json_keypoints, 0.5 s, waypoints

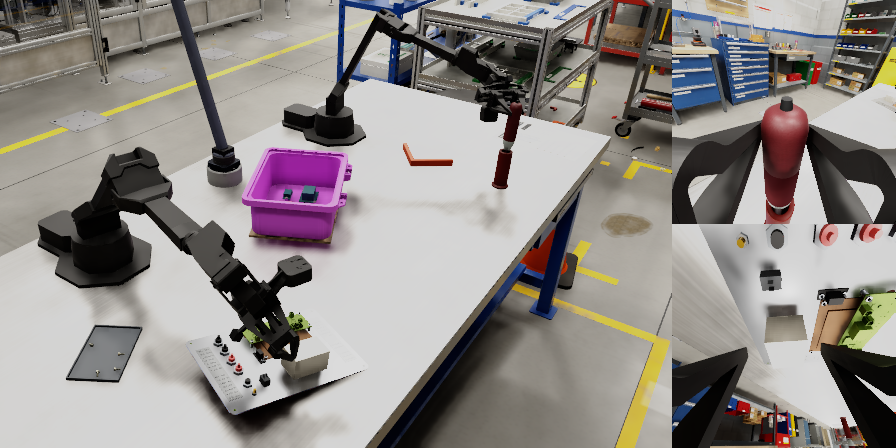R 630 -532 94, 18 42 -89, -92 40 0, 66. L 661 458 226, 72 -64 -25, -66 -75 2, 35. Camera 1162 -1195 852, -47 72 -52, 83 56 3
{"right": {"points": [608.7, -582.1, 200.4, 669.9, -548.9, 93.5, 591.0, -514.6, 93.7]}, "left": {"points": [573.7, 535.3, 255.5, 642.6, 437.5, 226.4, 678.8, 478.7, 225.2]}}

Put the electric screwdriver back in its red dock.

{"right": {"points": [608.7, -582.0, 200.4, 669.7, -548.8, 93.5, 590.8, -514.5, 93.7]}, "left": {"points": [572.0, 534.6, 243.9, 644.1, 440.3, 215.6, 673.9, 473.8, 215.1]}}
